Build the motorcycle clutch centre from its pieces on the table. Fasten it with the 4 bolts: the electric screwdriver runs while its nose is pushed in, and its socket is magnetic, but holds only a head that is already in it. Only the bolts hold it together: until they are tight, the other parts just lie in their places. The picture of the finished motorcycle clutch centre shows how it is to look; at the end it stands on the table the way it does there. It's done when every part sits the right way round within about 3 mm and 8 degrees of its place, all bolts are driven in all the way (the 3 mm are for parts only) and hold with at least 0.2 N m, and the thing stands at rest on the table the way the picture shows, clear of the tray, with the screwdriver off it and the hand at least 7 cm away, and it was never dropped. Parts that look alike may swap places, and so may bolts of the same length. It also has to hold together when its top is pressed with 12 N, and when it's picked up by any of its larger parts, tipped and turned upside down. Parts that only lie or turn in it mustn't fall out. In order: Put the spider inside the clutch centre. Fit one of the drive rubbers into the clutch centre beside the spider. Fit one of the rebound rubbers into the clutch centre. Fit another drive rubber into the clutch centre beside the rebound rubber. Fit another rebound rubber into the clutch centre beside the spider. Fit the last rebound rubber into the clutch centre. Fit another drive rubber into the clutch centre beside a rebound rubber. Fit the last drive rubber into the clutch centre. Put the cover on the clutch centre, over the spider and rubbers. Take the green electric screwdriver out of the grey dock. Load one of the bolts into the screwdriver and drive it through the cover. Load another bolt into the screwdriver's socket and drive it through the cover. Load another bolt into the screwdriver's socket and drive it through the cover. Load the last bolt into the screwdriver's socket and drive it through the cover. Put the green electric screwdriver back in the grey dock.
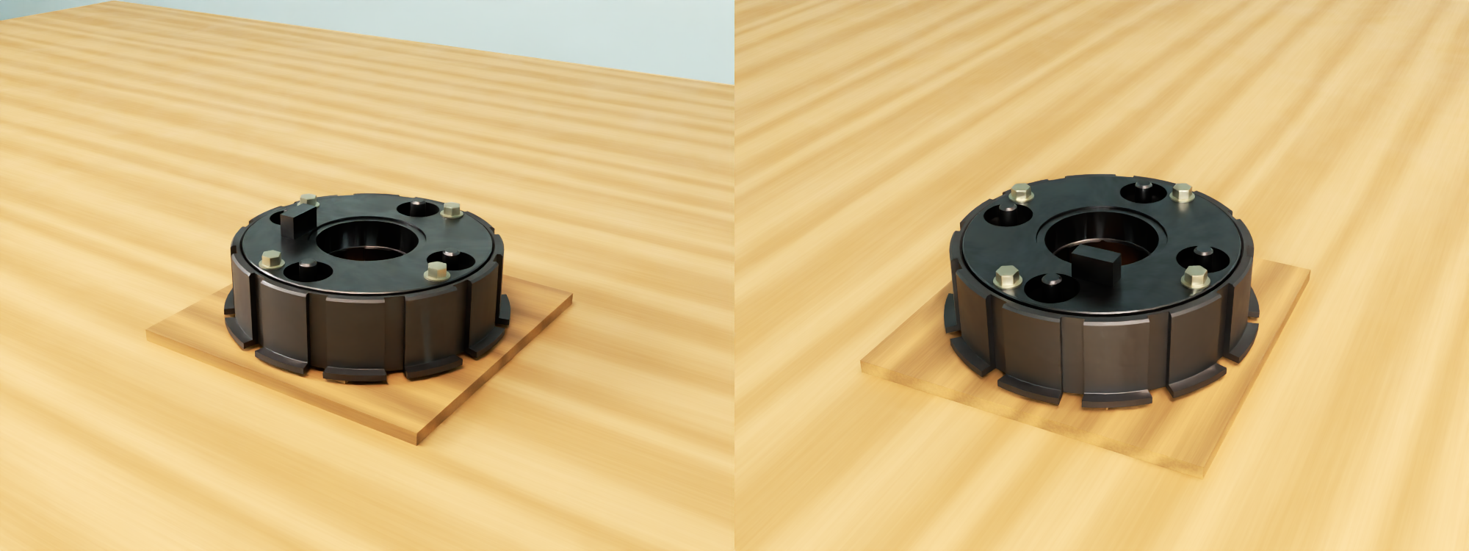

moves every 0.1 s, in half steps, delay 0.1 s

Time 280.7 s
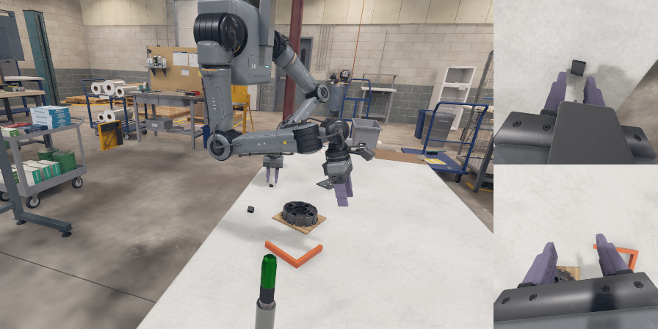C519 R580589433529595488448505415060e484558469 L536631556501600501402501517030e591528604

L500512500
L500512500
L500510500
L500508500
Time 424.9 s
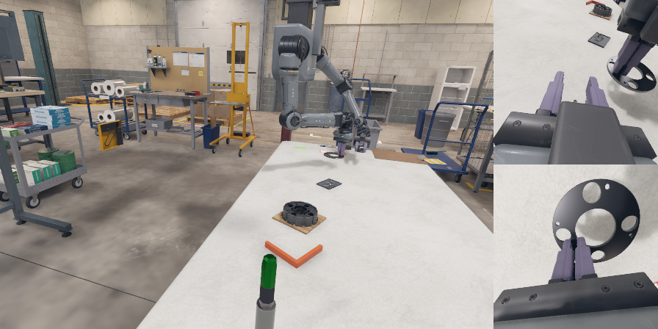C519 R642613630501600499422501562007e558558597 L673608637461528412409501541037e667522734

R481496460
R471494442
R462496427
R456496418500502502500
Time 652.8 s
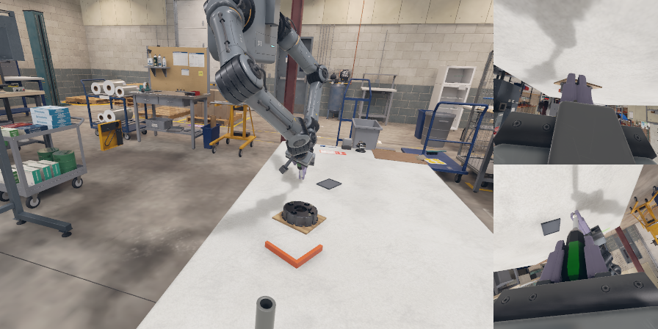C519 R560591516524562575417473549028e497505424 L570620547479572434595500470004e595504632

R501506504
R501502504
R501502504
R501500504
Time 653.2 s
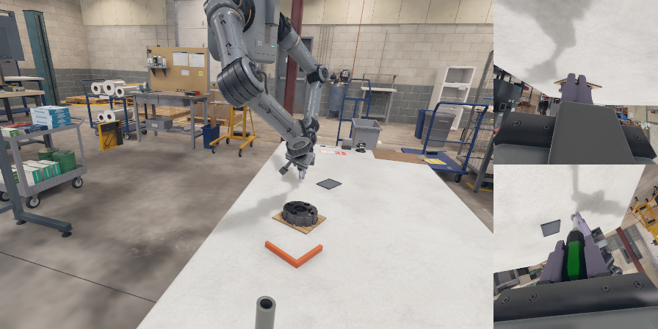C519 R560593517524562575417473549028e498506424 L570620547479572434595500470004e595504632

R501498504
R503496505
R504494507
R504492509498500500500
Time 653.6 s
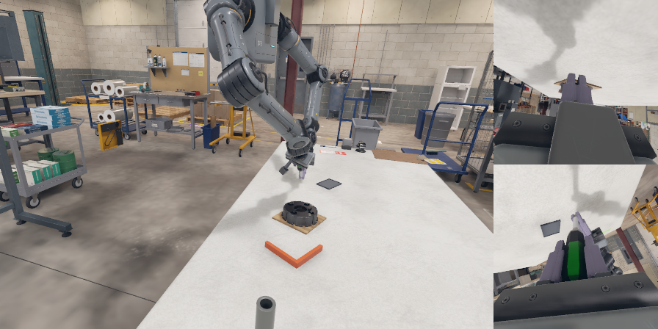C519 R560592518524562574417473549028e498506425 L570620548479572434595500470004e595504632

R503490513496500501500
R505490515493500503500
R506488516491500502500
R506488518491500502500
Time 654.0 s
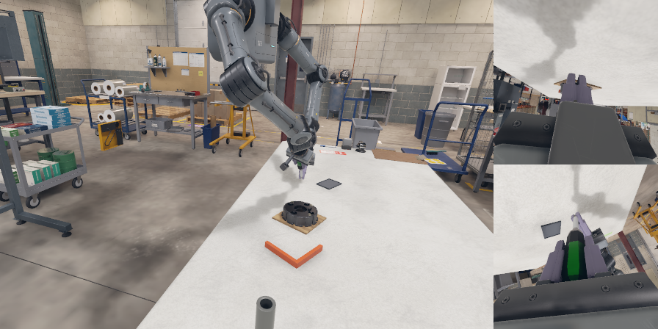C519 R561591519523567571418474551028e500505425 L570620548479572434595500470004e595504632

R506488518489500502500
R505490515490496500500
R503492513491490494500
R502494511491484486500
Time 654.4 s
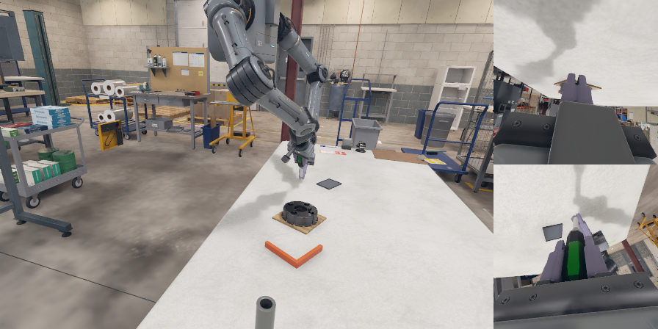C519 R562588522521574564418478552028e504505425 L570620548479572434595500470004e595504632

R502496509492478482500
R503498507492474480500
R501498506493472478500
R501500506493472476500e516492500
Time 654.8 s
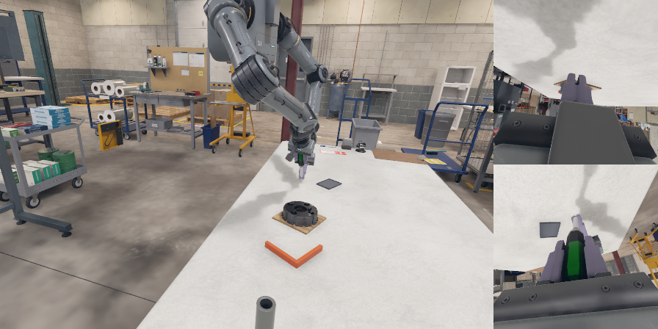C519 R562588523520576561409492540028e507504426 L570620548479572434595500470004e595504632

R501498506493470478500
R503498507493470478500
R503496507493472478500
R501498506493472478500
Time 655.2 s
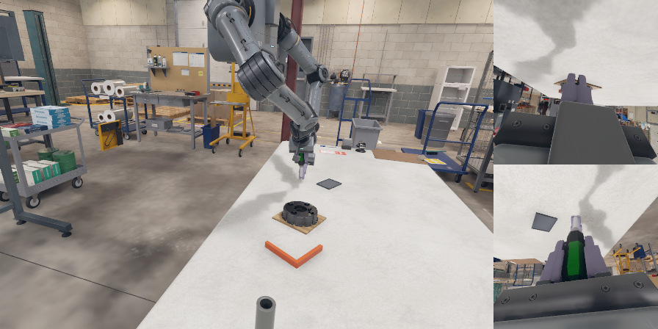C519 R562587524521577560402513517028e511501425 L570620548479572434595500470004e595504632

R501496504492470480500 L499498496
R503496505492470480500
R501496504493470478500
R501498504493470478500
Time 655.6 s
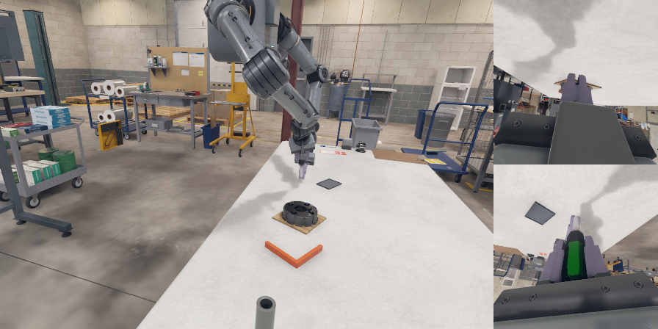C519 R562587524520579559404528495028e514500426 L570620548479572434595500470004e595504632

R501498504494472480500
R503496505494472480500
R501496506492470480500
R501496506492470480500e524488504
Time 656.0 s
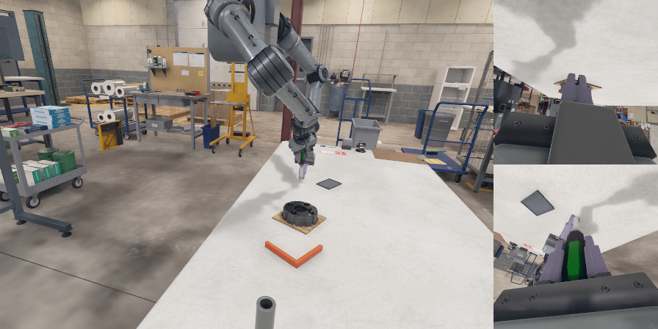C519 R563586525519579558413541472028e517498426 L570620548479572434595500470004e595504632

R501496506492472482500
R501496506491476486500
R501496504495482488500
R500500502497488493500
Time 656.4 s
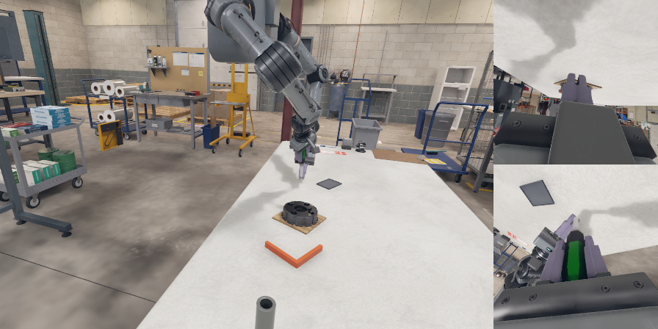C519 R563586526519581555425548455028e521496427 L570620548479572434595500470004e595504632

hold
hold
hold
hold
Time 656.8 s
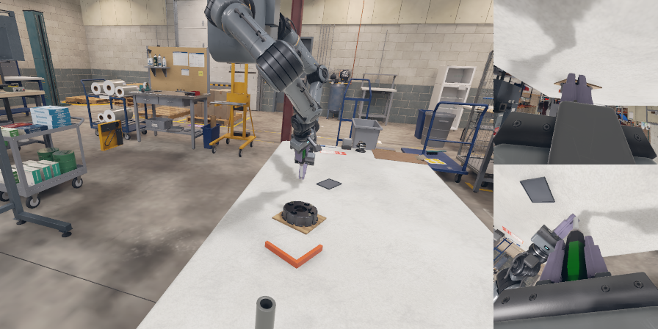C519 R563586526519581555429550451028e521495427 L570620548479572434595500469004e595504632

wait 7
L500498498500500500514
hold
hold
hold
hold
hold
hold
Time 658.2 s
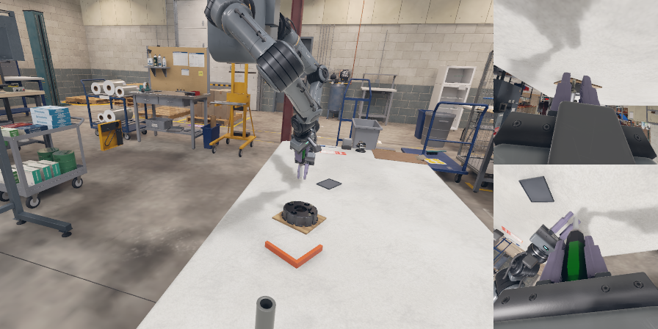C519 R563586526518581555429550451028e522496427 L570620547479572434595500469018e595504632

L500502500
R500496498
R500492498 L500500500
R499488494
R498484491
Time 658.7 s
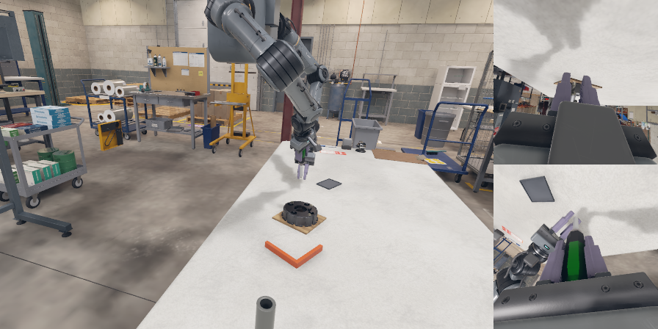C519 R563585525518581555429550451028e521495426 L570620547479572434595500469018e595504632

R497482487
R495480486
R496484489
R497488493
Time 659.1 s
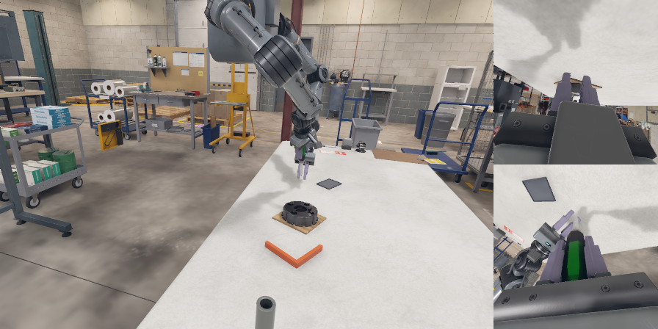C519 R562581523518581555429550451028e520492424 L570620547478572434595500469018e595504632

hold
hold
R500498500
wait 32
R499498496
R497496487498500501500
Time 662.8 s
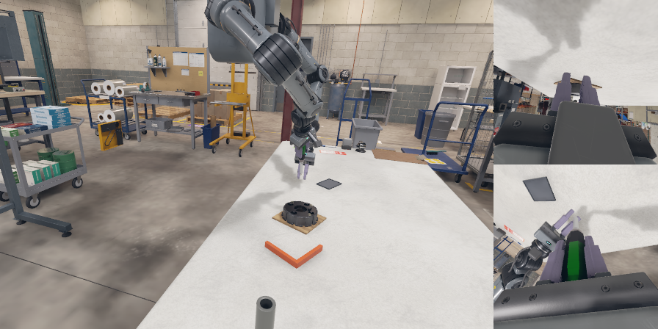C519 R562580522518581555429550451028e519492423 L570620547479572434595500469018e595504632

R494494474495500505500
R492490457492500508500
R488488438487498509500
R484486420483498512500e495454478
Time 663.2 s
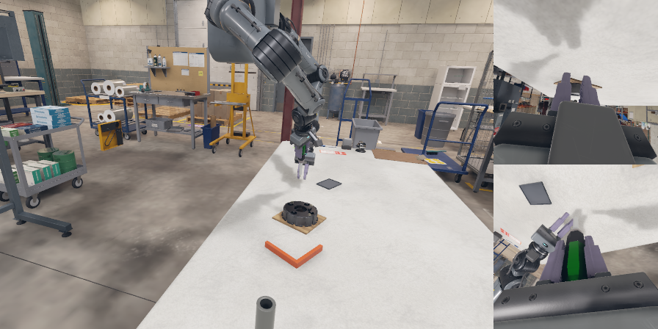C519 R560579517515584552427545449028e518489421 L570620547479572434595500469018e595504632

R481484409482498516500
R481482405480496516500
R480480403478496515500
R480478403478498515500
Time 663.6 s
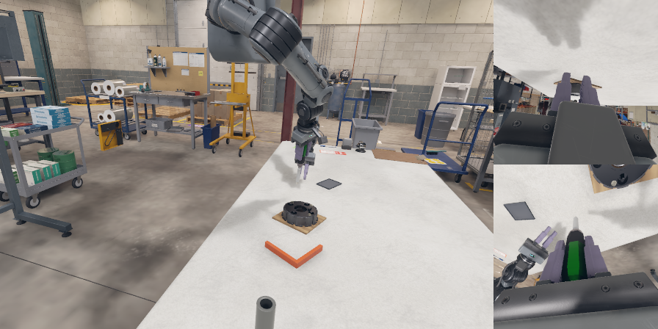C519 R556575495504592538424527441028e516476415 L570620547479572434595500469018e595504632

R481480405480498516500e495456486
R483484409480498516500
R486490419483498512500
R489496436486498509500
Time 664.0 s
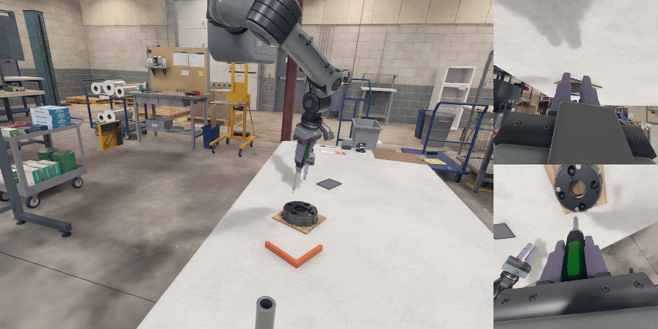C519 R552572478493597525423511437028e514470413 L570620547479572434595500469018e595504632

R491504453490498508500
R494514472495498505500
R497520487498500501500
R499522496
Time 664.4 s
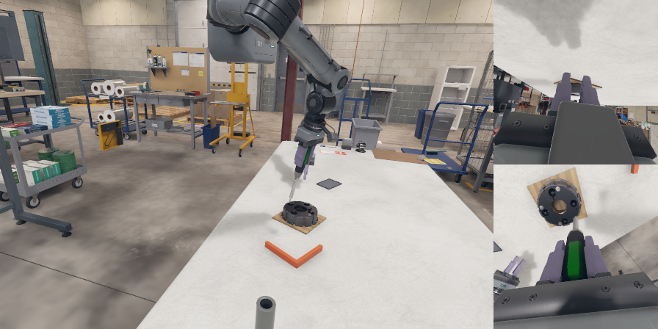C519 R550574466488598517423502436028e514469412 L570620547479572434595500469018e595504632

R500520498
R502516499
R500512498
R500508498
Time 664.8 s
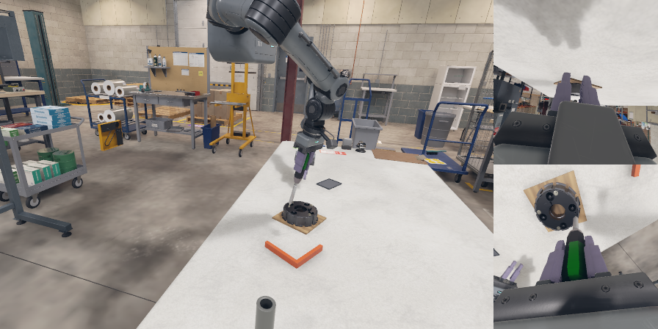C519 R550578466488598517423501436028e514471413 L570620547479572434595500469018e595504632

hold
hold
hold
hold
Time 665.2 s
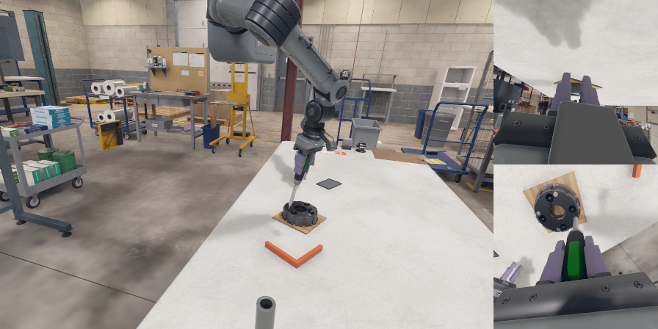C519 R550579466488598517423502436028e514471413 L570620547479572434595500469018e595504632

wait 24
R500500500
R500502500
R500504500
R500506500
R502508500
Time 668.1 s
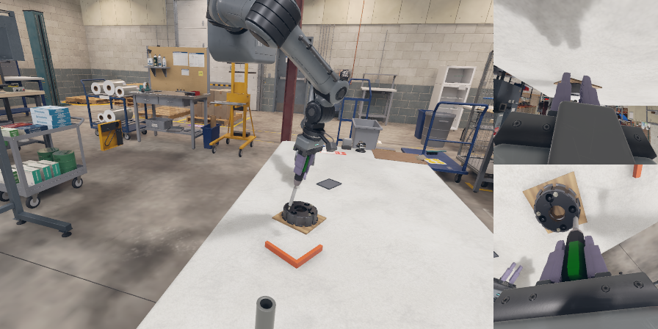C519 R550580466488598517423502436028e514472413 L570620547479572434595500469018e595504632

R502508500
R500506498
R500504498
R500502498
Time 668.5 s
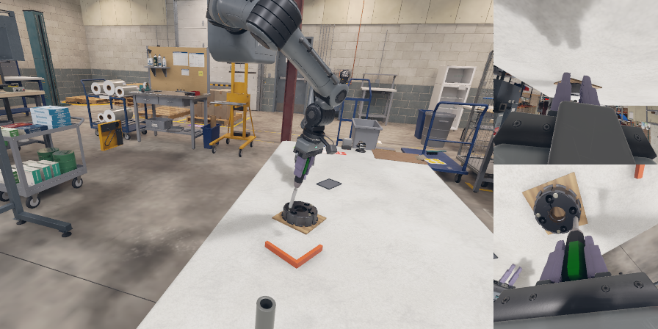C519 R551582466488598517423502436028e515473413 L570620547479572434595500469018e595504632

R500504500
R500506498
R502506499
R503504497498500500500
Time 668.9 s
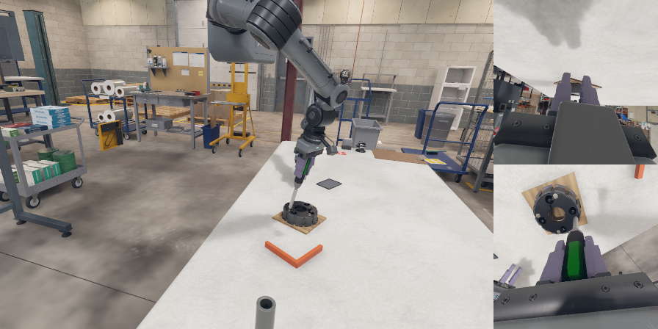C519 R551582465487598517423501436028e515473414 L570620547479572434595500469018e595504632

R502502499
hold
R502500499499500498500
R500500500497500497500
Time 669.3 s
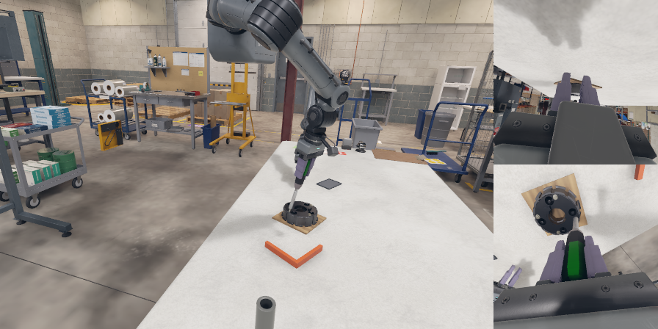C519 R551582465487598517423501436028e516473414 L570620547479572434595500469018e595504632

R497500505493500494500
R492500508490500491500
R489500512490500489500e500498500
R489500512490500491500
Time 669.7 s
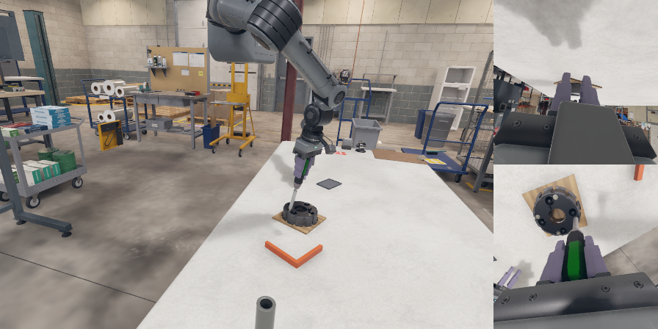C519 R550583467491599513423501436028e515473414 L570620547478572434595500469018e595504632

R491496512492500492500
R489496512492500492500
R489498512492500492500
R489498514492500492500
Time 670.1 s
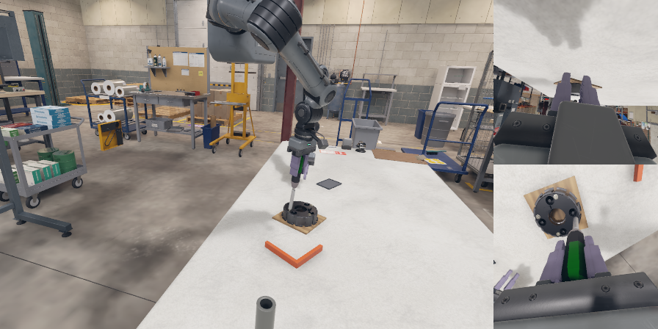C519 R547582469496600507423501436028e515473414 L570620547479572434595500469018e595504632

R491498512493500494500
R494496509495500497500
hold
R500498502
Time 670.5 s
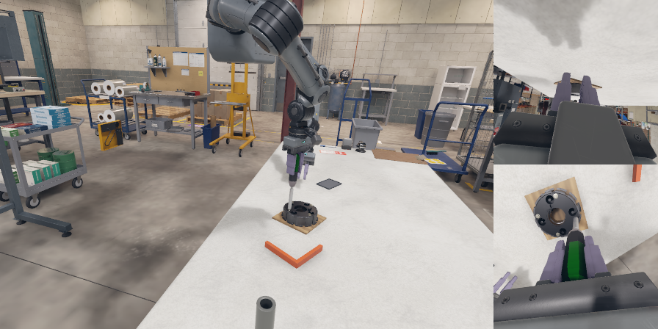C519 R545582472501600501423501436028e517475415 L570620547479572434595500469018e595504632

hold
hold
hold
hold
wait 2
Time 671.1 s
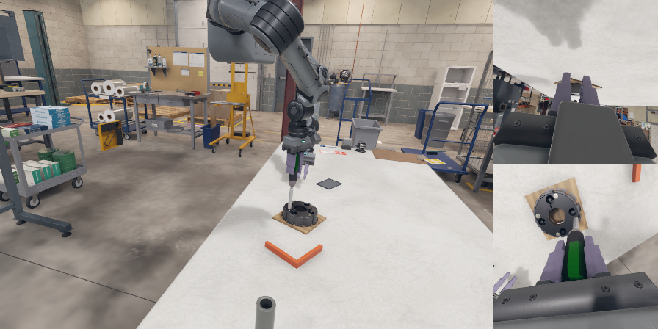C519 R545582472501600501423501436028e517475415 L570620547479572434595500469018e595504632

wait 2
R500500500
R500502500
R500504502
R500504502
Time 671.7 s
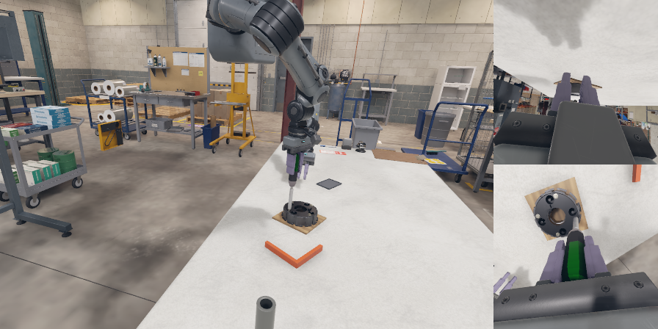C519 R545583472501600501423501436028e517475415 L570620547479572434595500469018e595504632

R500504500
R500504500502500500500
hold
R500502502
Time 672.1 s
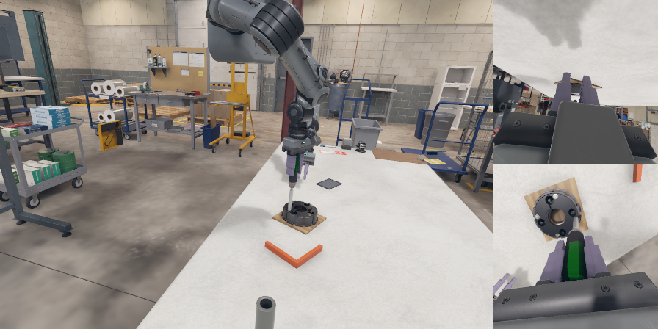C519 R545583472501600501423501436028e517476415 L570620547479572434595500469018e595504632

R500504502
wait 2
R500504502
hold
R498506501
hold
R498506501
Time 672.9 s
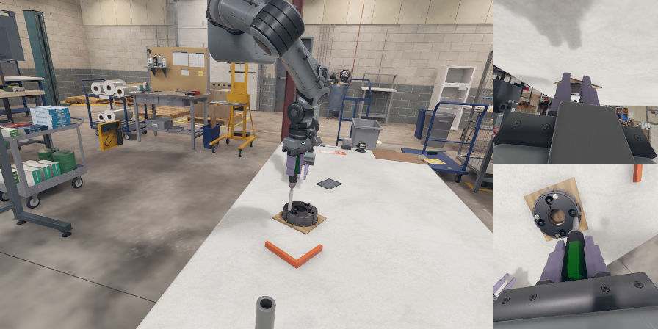C519 R546584472501600501423501436028e517476415 L570620547479572434595500469018e595504632

hold
R498506500
R498508500
hold
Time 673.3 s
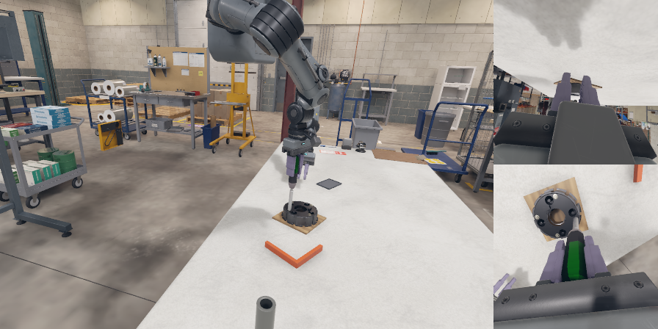C519 R545584472501600501423501436028e517476415 L570620547479572434595500469018e595504632

R498506501
R497506503
R497508503
R498508501
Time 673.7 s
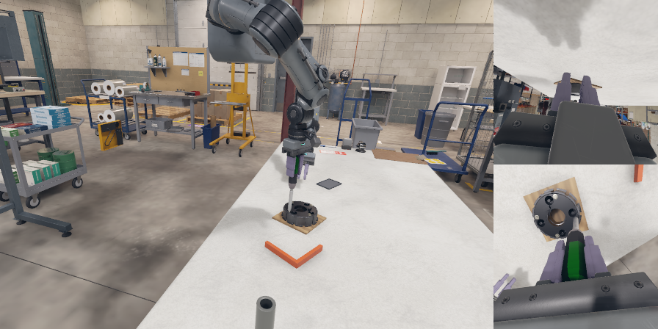C519 R545585472501600501423501436028e517476415 L570620547479572434595500469018e595504632

R498508501
R498508501
R498508501
R498508501
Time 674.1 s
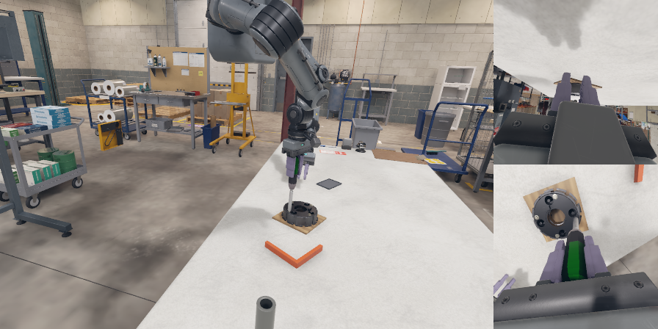C519 R545585472501600501423501436028e517477415 L570620547479572434595500469018e595504632

R498510501
hold
hold
R498508501
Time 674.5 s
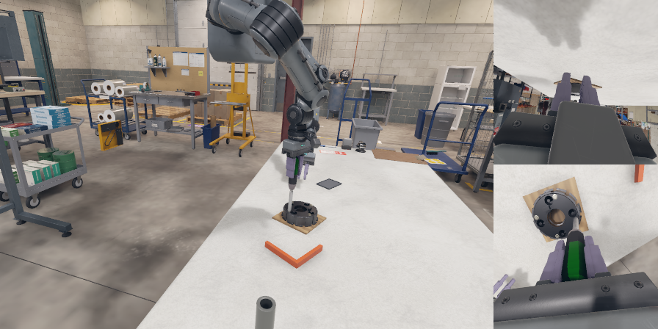C519 R545585472501600501424501436028e517477415 L570620547479572434595500469018e595504632

hold
R498510501
hold
hold
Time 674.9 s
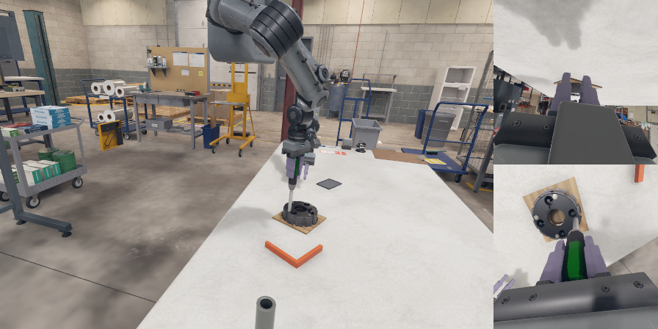C519 R545586472501600501424501436028e517477416 L570620547479572434595500469018e595504632

R498510501
R498510501
R498510501
hold
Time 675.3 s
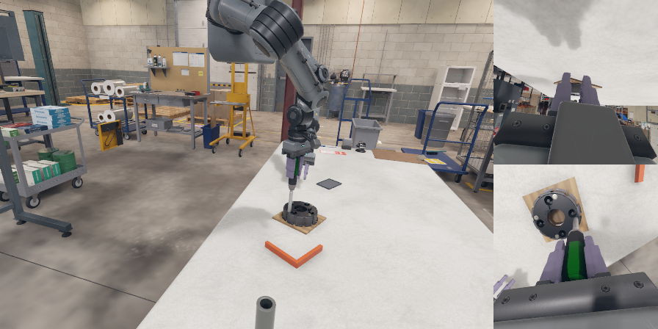C519 R545586472501600501424501436028e517477416 L570620547479572434595500469018e595504632

R498510501
hold
hold
hold
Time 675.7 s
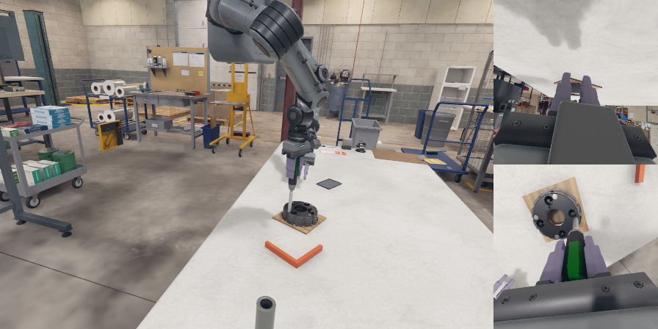C519 R545586472501600501424501435028e517477416 L570620547479572434595500469018e595504632

hold
hold
hold
hold
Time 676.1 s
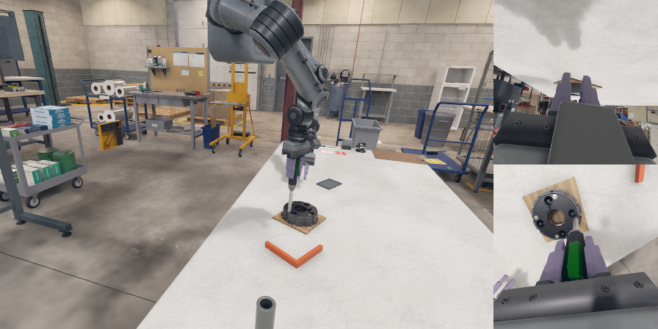C519 R545586472501600501424501436028e517477416 L570620547479572434595500469018e595504632

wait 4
R498508501
R498506501
R498502501
R500498500
R500492502
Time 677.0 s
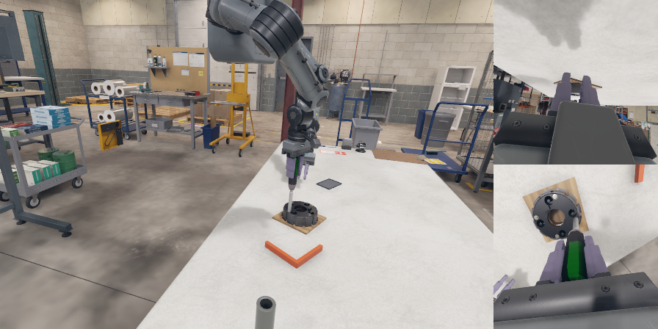C519 R545585472501600501424501436028e517477415 L570620547479572434595500469018e595504632

R500482502
R500470502
R500462500
R500464498
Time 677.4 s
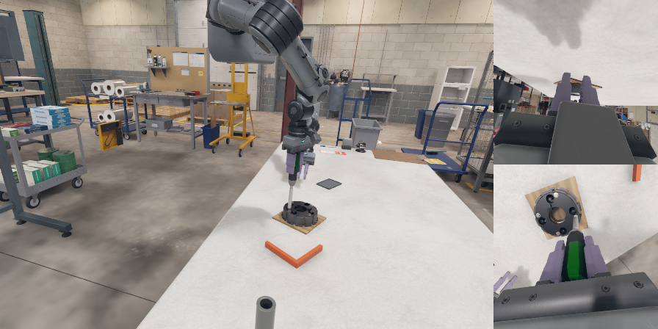C519 R545581472501600501423502436028e516475415 L570620547479572434595500469018e595504632

R500466498
R500472500e505480497
R500480500
R500488500
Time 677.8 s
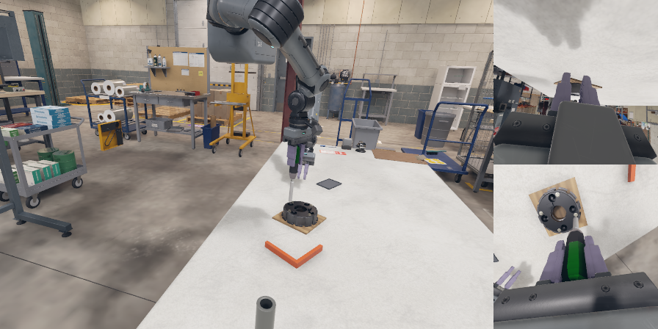C519 R545574472501600501423502436028e516470413 L570620547479572434595500469018e595504632

hold
hold
hold
hold
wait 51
